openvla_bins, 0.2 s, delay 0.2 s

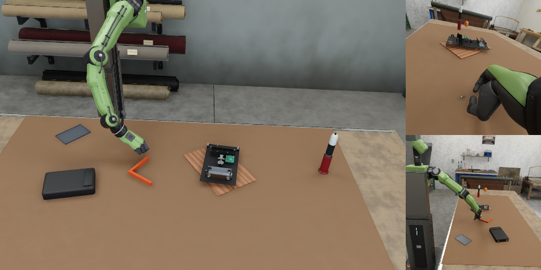R -297 72 1824, 16 57 80, 84 35 -42, 3, tips 18 34 106, 18 60 108, 6 43 74, -10 40 66. Base. Camera 1953, 4 -80 -60

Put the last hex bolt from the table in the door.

132 129 136 127 131 128 8 128 128 128 128 128 128 128 128 128 128 128 128 128 128 128
